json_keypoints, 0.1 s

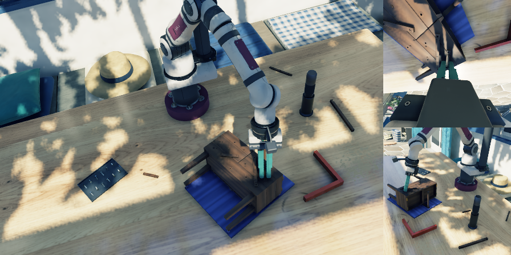R 475 128 136, 23 -7 -97, 29 96 0, 7. Camera 971 -83 947, -67 5 -74, 24 96 -14
{"arm": {"points": [447.4, 136.5, 252.0, 471.4, 114.7, 135.7, 479.3, 140.5, 135.6]}}

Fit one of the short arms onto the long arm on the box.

{"arm": {"points": [446.8, 137.9, 251.2, 471.8, 119.1, 134.9, 477.8, 138.7, 134.8]}}
